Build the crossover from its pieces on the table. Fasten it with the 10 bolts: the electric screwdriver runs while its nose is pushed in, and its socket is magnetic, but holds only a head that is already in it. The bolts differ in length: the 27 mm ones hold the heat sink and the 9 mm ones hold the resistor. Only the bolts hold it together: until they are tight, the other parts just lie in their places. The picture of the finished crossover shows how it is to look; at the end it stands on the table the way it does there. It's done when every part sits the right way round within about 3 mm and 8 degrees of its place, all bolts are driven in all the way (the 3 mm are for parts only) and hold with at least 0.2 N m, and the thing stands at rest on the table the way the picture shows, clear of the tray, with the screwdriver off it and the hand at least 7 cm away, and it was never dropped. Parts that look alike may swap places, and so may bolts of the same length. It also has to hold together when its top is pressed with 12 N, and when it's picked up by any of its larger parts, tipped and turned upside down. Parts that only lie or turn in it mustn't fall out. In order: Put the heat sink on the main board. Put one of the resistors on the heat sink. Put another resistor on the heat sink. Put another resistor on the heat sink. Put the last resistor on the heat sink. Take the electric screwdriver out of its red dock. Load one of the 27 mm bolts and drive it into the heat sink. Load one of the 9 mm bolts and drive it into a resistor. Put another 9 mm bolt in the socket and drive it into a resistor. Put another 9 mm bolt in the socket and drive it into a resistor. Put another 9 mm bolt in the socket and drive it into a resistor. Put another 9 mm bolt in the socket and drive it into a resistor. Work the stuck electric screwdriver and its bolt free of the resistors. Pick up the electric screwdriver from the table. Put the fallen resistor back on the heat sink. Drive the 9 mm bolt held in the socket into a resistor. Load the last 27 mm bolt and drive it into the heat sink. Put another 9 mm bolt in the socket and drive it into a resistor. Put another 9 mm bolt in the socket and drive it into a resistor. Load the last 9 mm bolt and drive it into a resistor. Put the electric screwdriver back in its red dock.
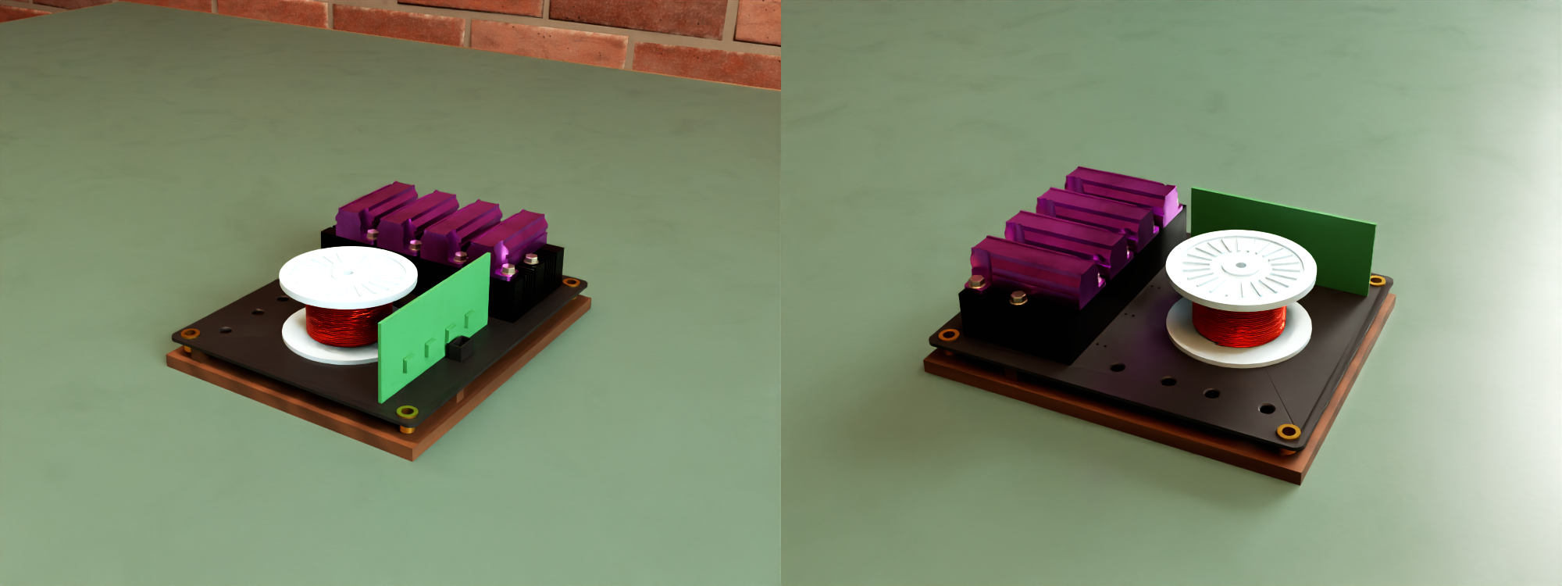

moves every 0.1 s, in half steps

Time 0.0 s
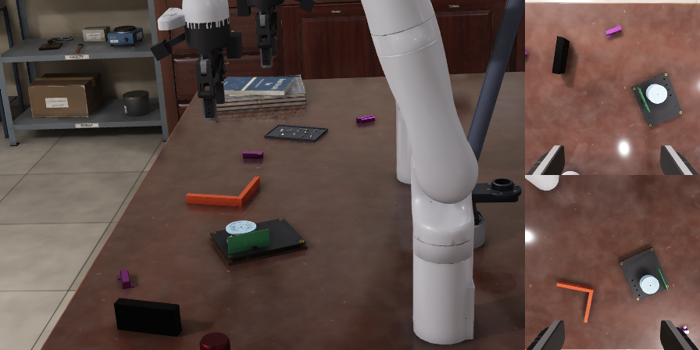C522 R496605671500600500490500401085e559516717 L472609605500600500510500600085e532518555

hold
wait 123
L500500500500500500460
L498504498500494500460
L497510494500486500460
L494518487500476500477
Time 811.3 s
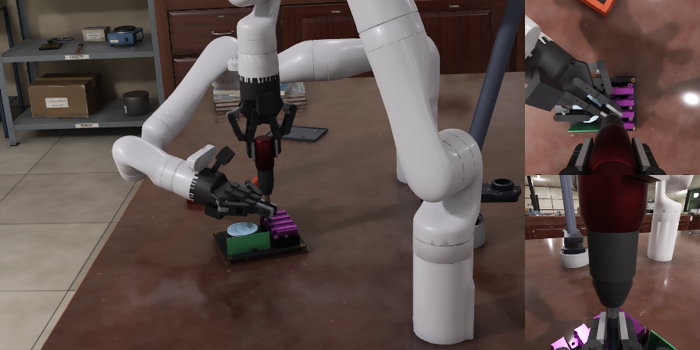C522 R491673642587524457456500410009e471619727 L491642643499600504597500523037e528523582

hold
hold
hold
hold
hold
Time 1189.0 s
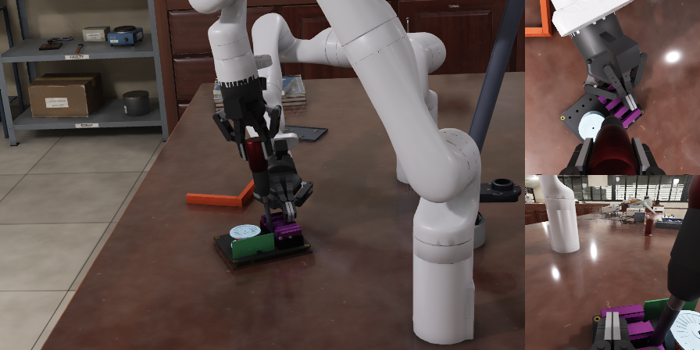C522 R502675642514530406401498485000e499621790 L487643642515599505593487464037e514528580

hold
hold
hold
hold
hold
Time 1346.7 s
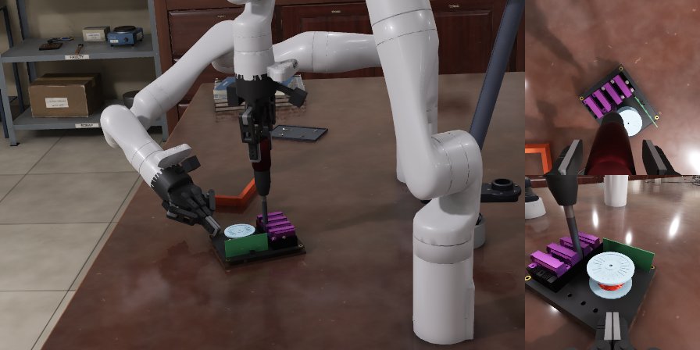C522 R463684649562552441432498427000e473613737 L489642642500600500466500406057e540524594

hold
L500500500500500500460
L500500500500500500460
L500500500500500500460
L500500500500500500460
L500502500500500500490
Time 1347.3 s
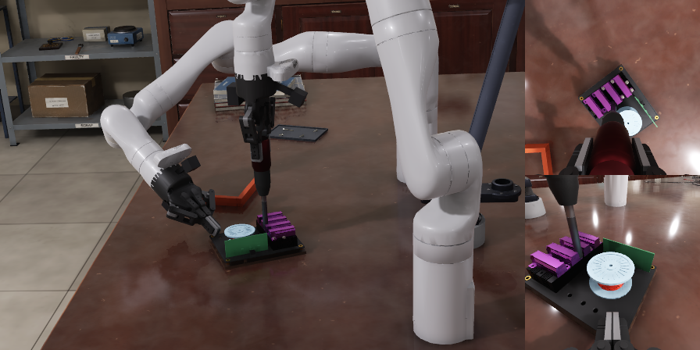C522 R463684649562552441432498427000e473613737 L489642642500600500466500406038e540524594

L500502500500500500490
L500502500500500500490
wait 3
L500500500
hold
hold
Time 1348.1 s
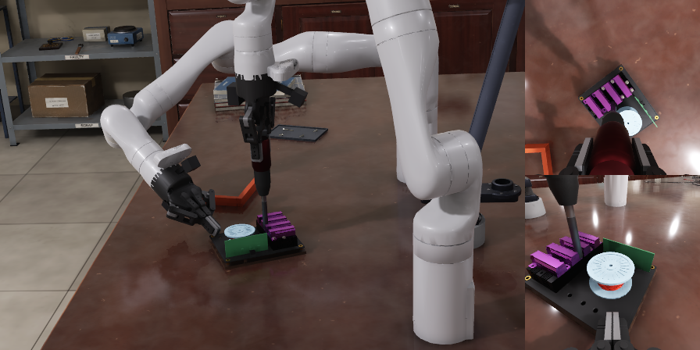C522 R463684649562552441432498427000e473613737 L489642642500600500466500406038e540524594

hold
hold
hold
hold
hold
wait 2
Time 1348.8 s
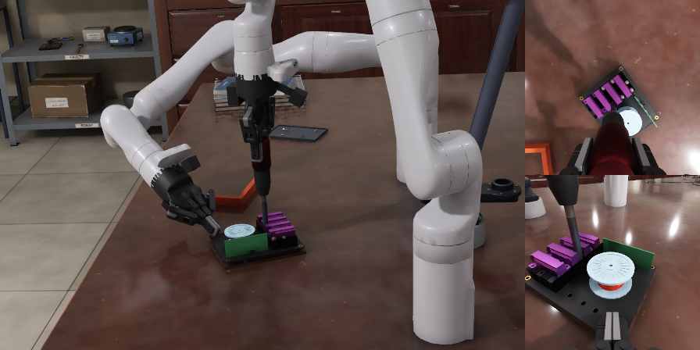C522 R463684649562552441432498427000e473613737 L489642642500600500466500406038e540524594

hold
hold
hold
hold
hold
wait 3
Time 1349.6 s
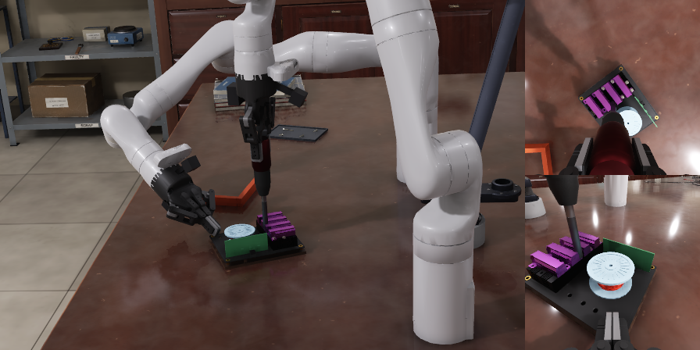C522 R463684649562552441432498427000e473613737 L489642642500600500466500406038e540524594

hold
L500500500500498500500
L500500500500482500500
L500500500500464500500
L500500500500456500500
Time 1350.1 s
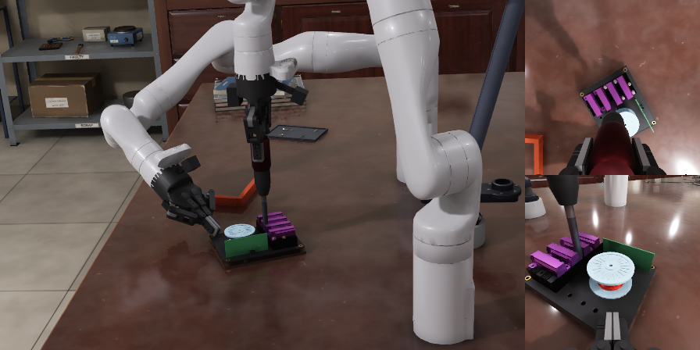C522 R463684649562552441432498427000e473613737 L489642642500600500483500402038e540524595

L500500500500454500500
L500500502500454500500
L500500500500454500500
L500500500500454500500
L502500500500454500500
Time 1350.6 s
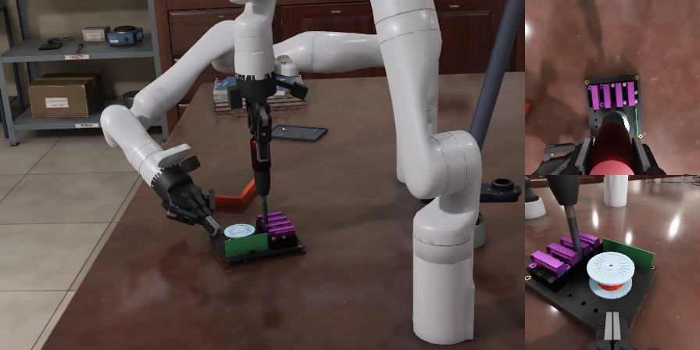C522 R463684649562552441432498427000e473613737 L489642642500600500520500402038e543525597

L500500500500454500500
L500500502500454500500
L500500500502454500500
L500500500502456500500
L502500500502456500500
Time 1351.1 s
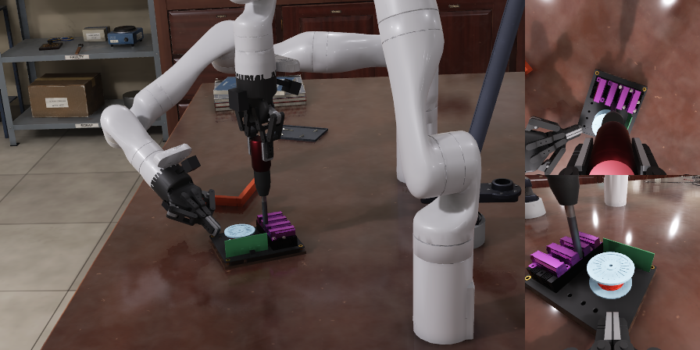C522 R463684649562552441432498427000e473613737 L489642642499600500559501419038e545525599

L500500502500454500500
L500500502500454500500
L500500500502454500500
L500500498502454500500
L500500500502454500500
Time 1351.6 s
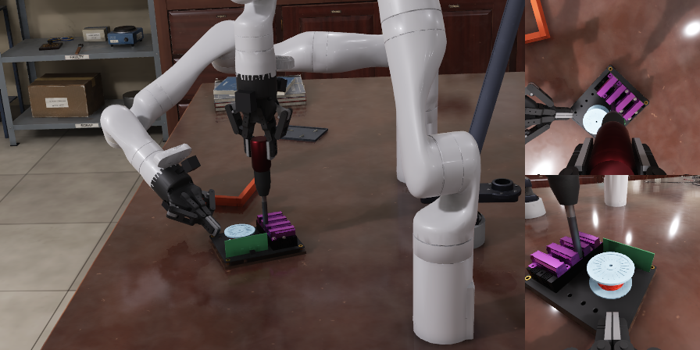C522 R463684649562552441432498427000e473613737 L489642641499600500589501454038e547526601

L500500502500454500500
L500500502500454500500
L500500500502454500500
L500500500502454500500
L500500500502454500500
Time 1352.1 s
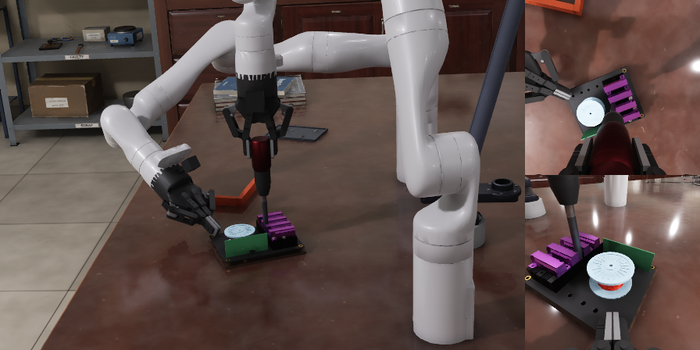C522 R463684649562552441432498427000e473613737 L489642641499600500600501495038e550527604

L500500500502456500500
L500500500502454500500
L500500500502454500500
L500500502500454500500
L500500500502454500500
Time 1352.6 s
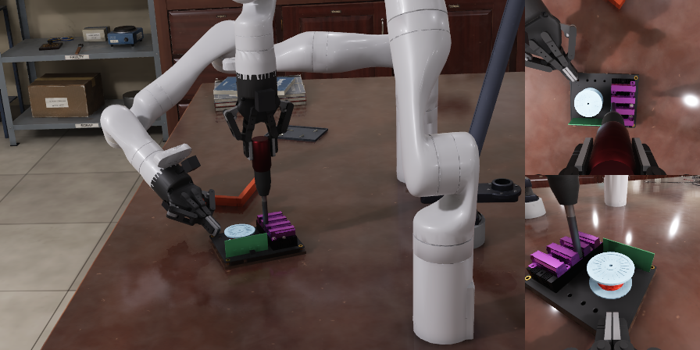C522 R463684649562552441432498427000e473613737 L489642641499600499593502536038e553529607

L500500500502454500500
L500500500502454500500
L500500502500456500500
L500500500502458500500
L500500500502468500500
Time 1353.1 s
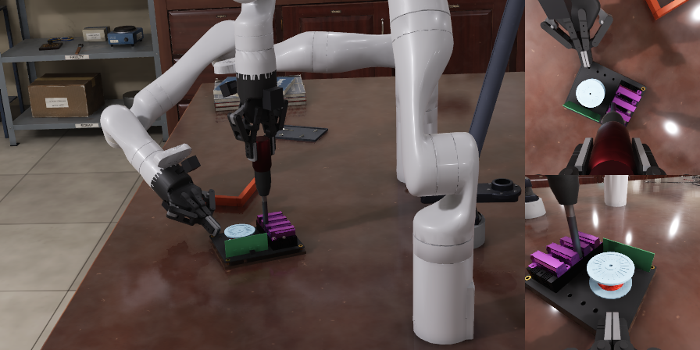C522 R463684649562552441432498427000e473613737 L489642641499600499572501570038e555531611

L500500500502478500500
L500500502500484500500
L500500500500486500500
L500500500502486500500
L502500500502486500500
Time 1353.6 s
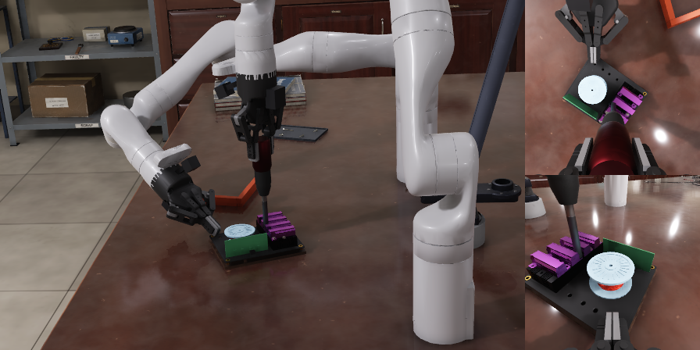C522 R463684649562552441432498427000e473613737 L489642641499600499560501580038e556532612

L500500500502484500500
L500500500500484500500
L500500500502484500500
L500500500500486500500
L500500502500486500500
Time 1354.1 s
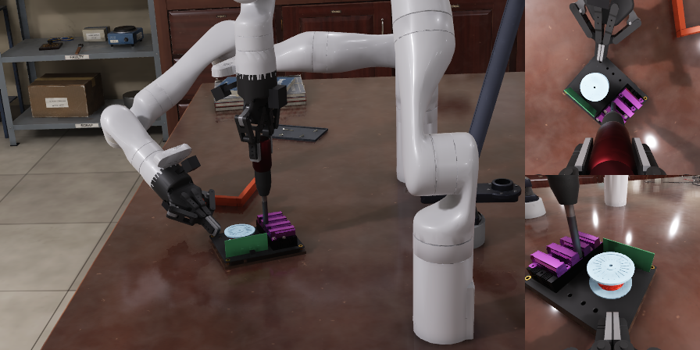C522 R463684649562552441432498427000e473613737 L490642641499600499550501587038e557533613

L500500500500484500500
L500500500502484500500
L500500500502486500500
L500500500500486500500
L500500502500486500500
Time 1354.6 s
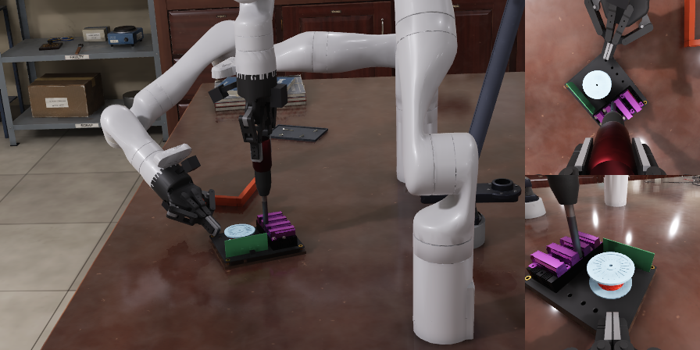C522 R463684649562552441432498427000e473613737 L490642641499600499536501593038e560535617

hold
hold
L500500500
hold
L500500500500500500519
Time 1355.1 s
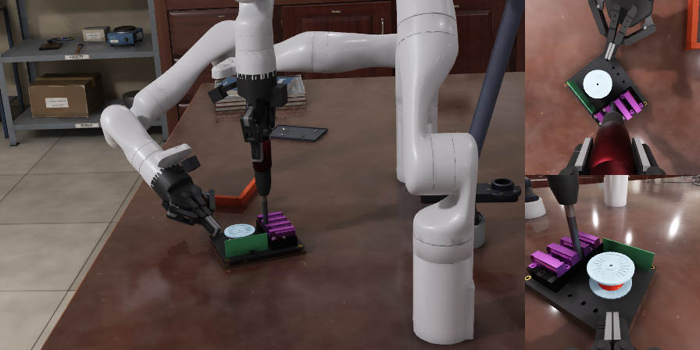C522 R463684649562552441432498427000e473613737 L490642641499600499534502594038e561537620

hold
hold
hold
hold
hold
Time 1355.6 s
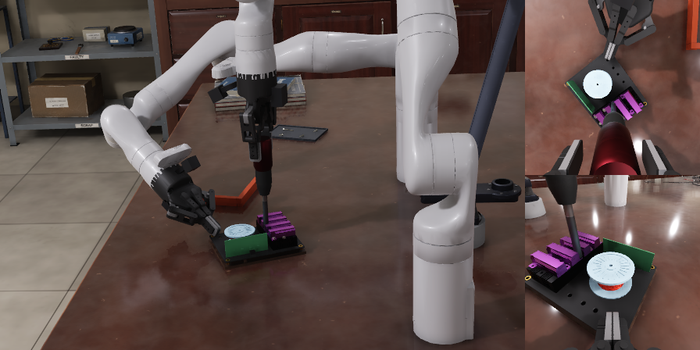C522 R463684649562552441432498427000e473613737 L490642641499600499534502594057e562538620

hold
hold
hold
hold
hold
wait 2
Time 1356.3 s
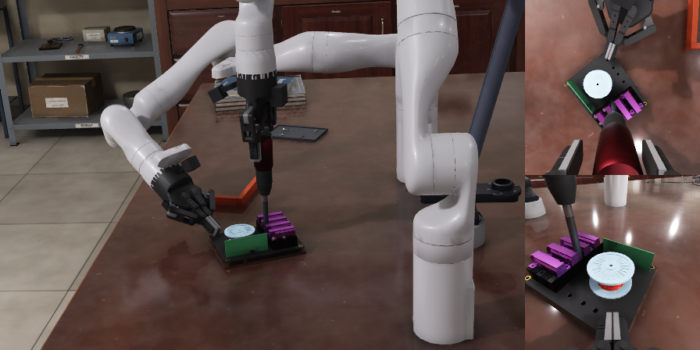C522 R463684649562552441432498427000e473613737 L490641641499600499534502594057e562538620

hold
hold
hold
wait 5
L500500500500510500500
L500500500500528500500
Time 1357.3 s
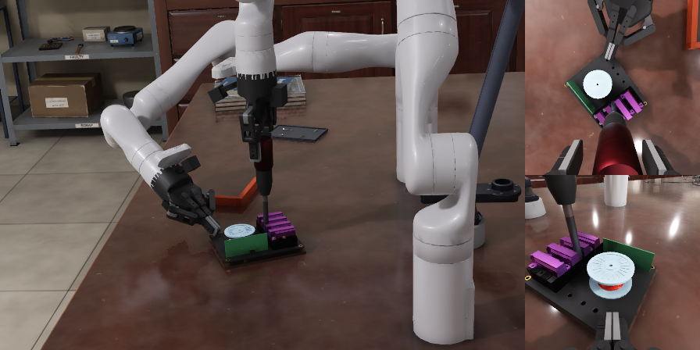C522 R463684649562552441432498427000e473613737 L490642641499600498537502593057e562537620

L500500500500542500500
L500500500500546500500
L500500500500546500500
L498500500500546500500
L500500500500546498500
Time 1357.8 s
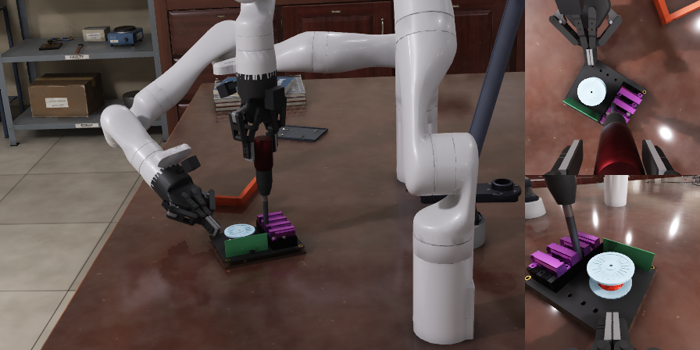C522 R463684649562552441432498427000e473613737 L489642641499600499570502571057e559534615

L500500500500546500500
L498498500500546500500
L500500500500546500500
L498500502500546500500
L500500500500546500500
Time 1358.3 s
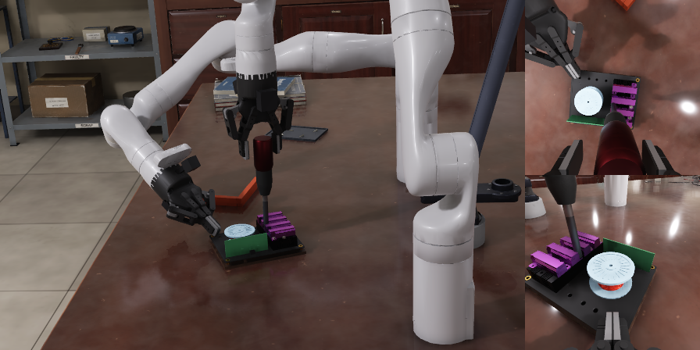C522 R463684649562552441432498427000e473613737 L489642641499600500593501536057e556531611

L500500502500546500500
L500500498500546500500
L500500500500546500500
L500500500500546500500
L498500500500546500500
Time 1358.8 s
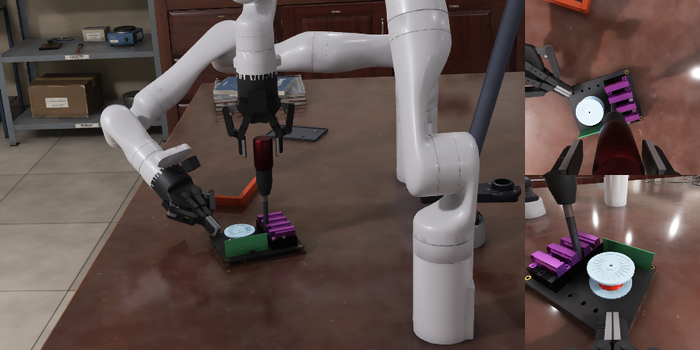C522 R463684649562552441432498427000e473613737 L489642641499600500600501498057e553529607

L500500500500546500500
L500500500500546500500
L500500500500546500500
L500500500500546500500
L500498500500546500500
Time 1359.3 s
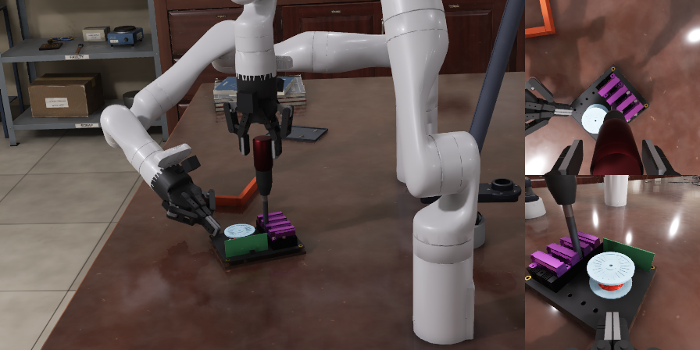C522 R463684649562552441432498427000e473613737 L489642641499600500590501457057e549527603

L500500500500546500500
L500500500500546500500
L502500500500546500500
L500500500500546500500
L500500500500546500500
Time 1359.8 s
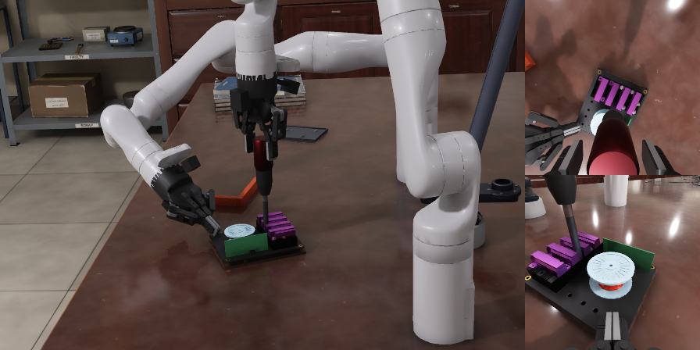C522 R463684649562552441432498427000e473613737 L489642642499600501561501421057e547526599

L500500500500546500500
L500500500500546500500
L498500500500546500500
L500500502500546500500
L498500500500544500500
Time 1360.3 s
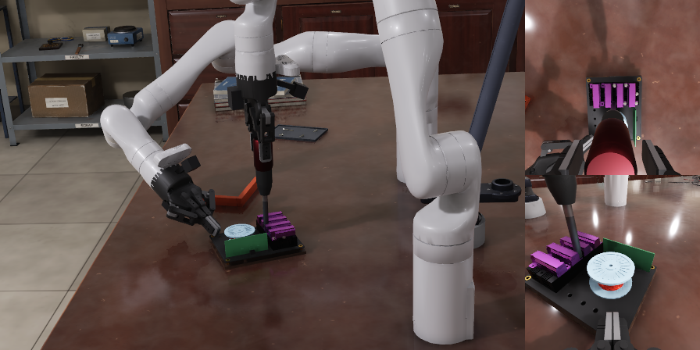C522 R463684649562552441432498427000e473613737 L489642642499600501527501404057e544525597

L500500500500546498500
L500500498500546500500
L500500500500546500500
L502502500500546500500
L500500500500546498500
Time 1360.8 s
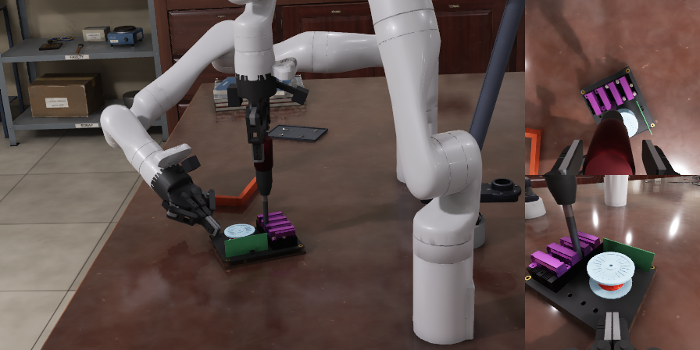C522 R463684649562552441432498427000e473613737 L489642642500600501485501401057e541524595

L500500500500534498500
L498500500500516500500
hold
hold
hold
hold
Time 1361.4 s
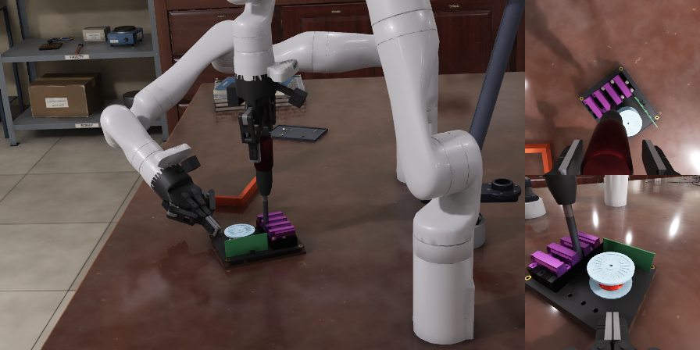C522 R463684649562552441432498427000e473613737 L489642642500600501466501406057e540524594

hold
hold
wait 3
L500500500500500500460
L500500500500500500460
L500500500500500500460
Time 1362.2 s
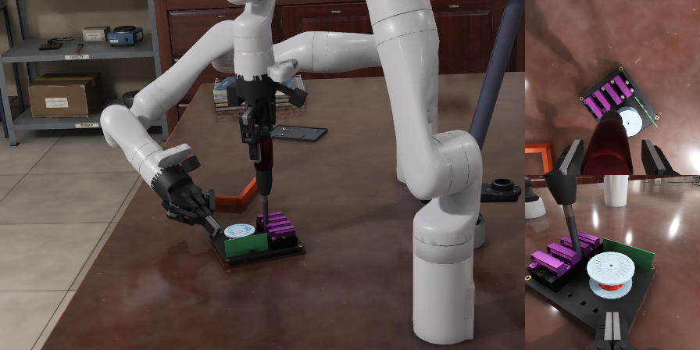C522 R463684649562552441432498427000e473613737 L489642642500600501466501406047e540524594

hold
L500500500500500500490
L500502500500500500490
L500502500500500500490
hold
hold
hold
L500500500
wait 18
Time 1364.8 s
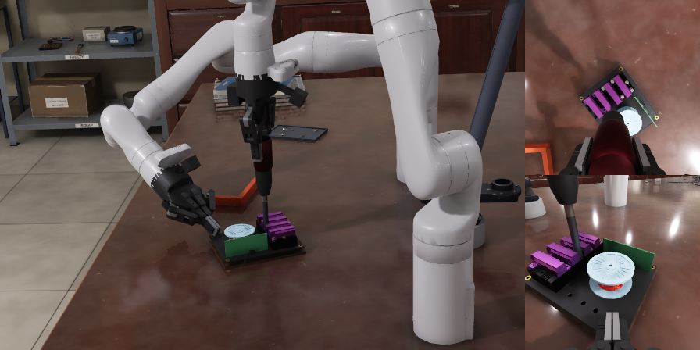C522 R463684649562552441432498427000e473613737 L489642642500600500466501406038e540524594

L500500500500496500500
L500500500500480500500
L500500500500464500500
L500500500500456500500
L500500500500454500500
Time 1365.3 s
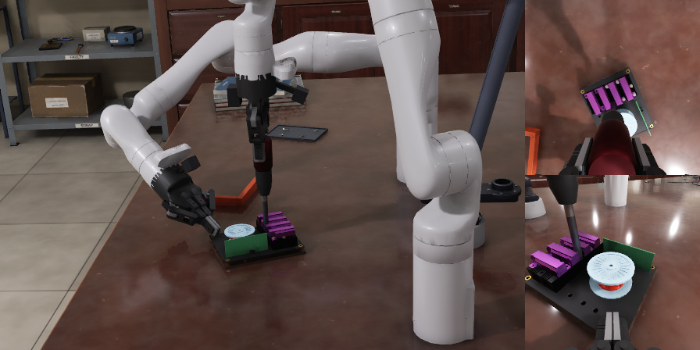C522 R463684649562552441432498427000e473613737 L489642642500600501491501400038e541524595

L500500500500454500500
L500500500500454500500
L500500500500454500500
L500500500500454500500
L500500500500454500500
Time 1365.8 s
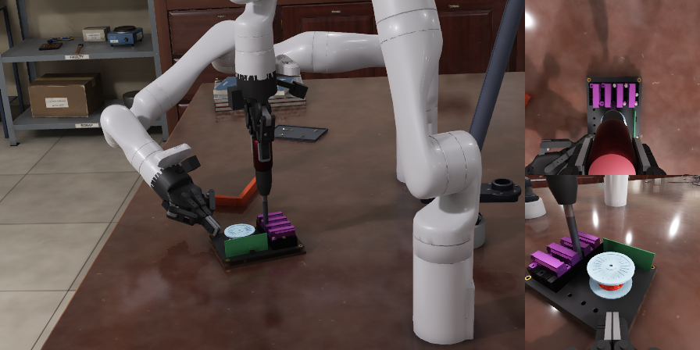C522 R463684649562552441432498427000e473613737 L489642642500600501533501406038e543525597

L500500500500454500500
L500500502500454500500
L500500500500454500500
L500500500500454500500
L500500500500456500500
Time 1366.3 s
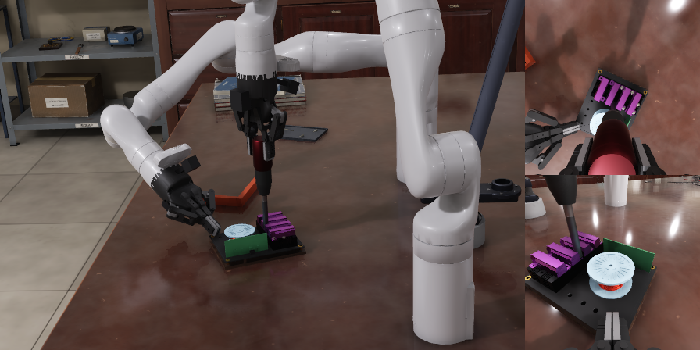C522 R463684649562552441432498427000e473613737 L489642642499600501569501428038e546525599

L500500500500456500500
L500500500500454500500
L502500500500454500500
L500500500500454500500
L500500500500454500500
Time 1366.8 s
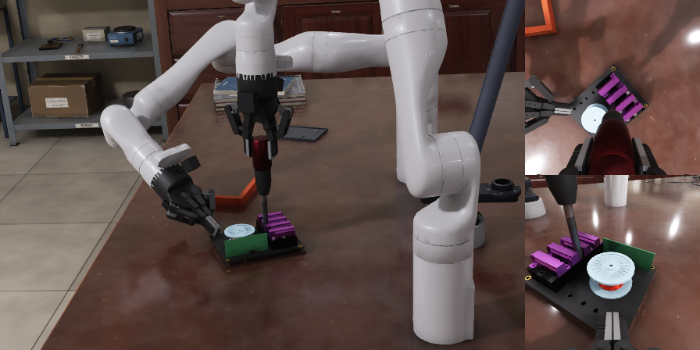C522 R463684649562552441432498427000e473613737 L489641641498600500593502462038e548526601

L500500500500454500500
L500500500500454500500
L500500502500454500500
L500500502500456500500
L500500500500454500500
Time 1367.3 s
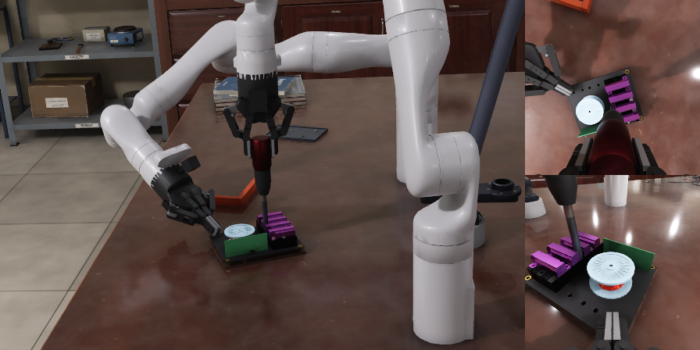C522 R463684649562552441432498427000e473613737 L489641641498600500600502503038e551527604

L500500500500454500500
L500500500500454500500
L500500500502454500500
L500500500500454500500
L500500502500456500500
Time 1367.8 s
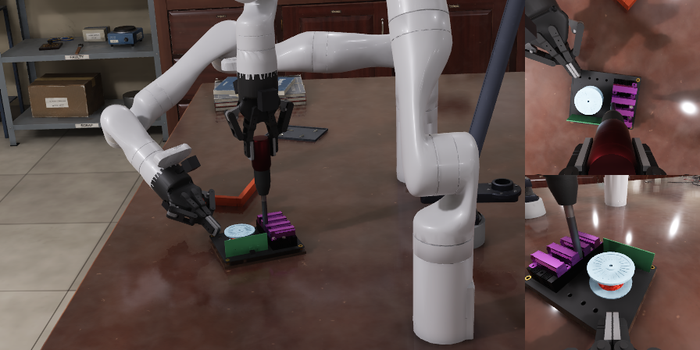C522 R463684649562552441432498427000e473613737 L490641641498600499590502544038e554529608

L500500500500454500500
L500500500500454500500
L500500500500458500500
L500500500500470500500
L500500500500480500500
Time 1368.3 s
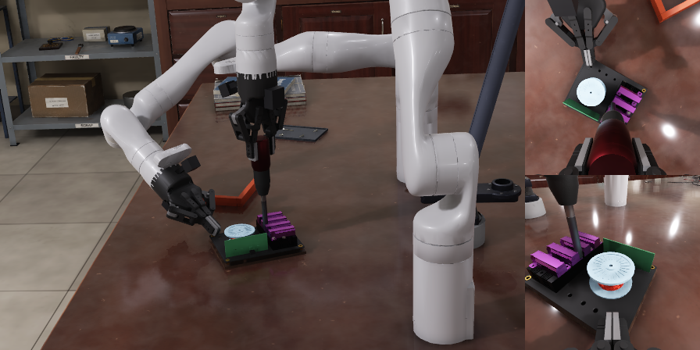C522 R463684649562552441432498427000e473613737 L490641641498600498569502572038e556531612

L500500500500484500500
L500500500502486500500
L500500500500486500500
L500500500500486500500
L500500500500484500500
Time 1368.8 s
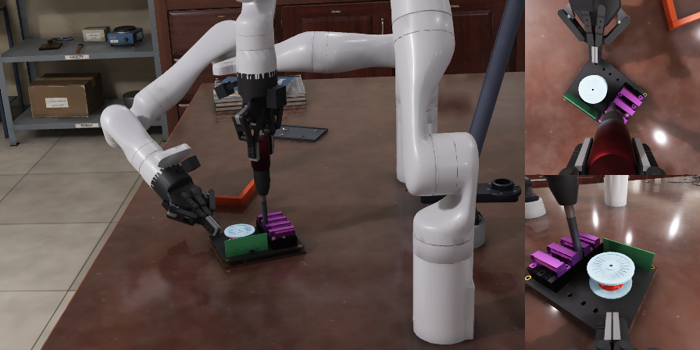C522 R463684649562552441432498427000e473613737 L490641641499600498558502581038e557532613

L500500500502484500500
L500500500500486500500
L500500500500486500500
L500500500500484500500
L500500500500484500500
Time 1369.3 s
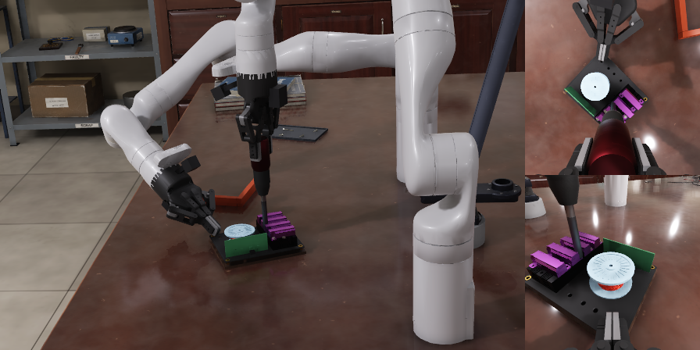C522 R463684649562552441432498427000e473613737 L490641641499600498548502588038e558533614

L500500500500486500500
L500500500500486500500
L500500500500484500500
L500500500500486500500
L500500500500492500500
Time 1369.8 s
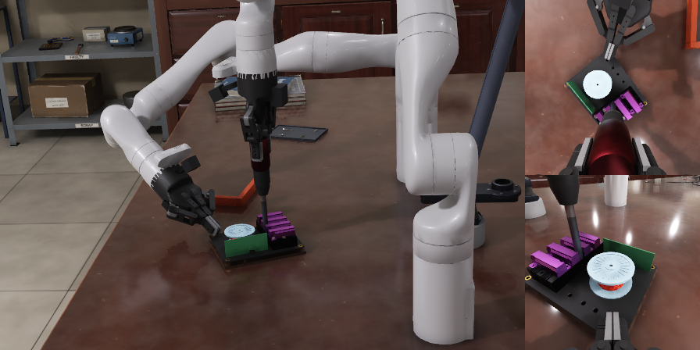C522 R463684649562552441432498427000e473613737 L490641641499600498535502594038e562537620

hold
hold
hold
L500500500500500500519
hold
hold
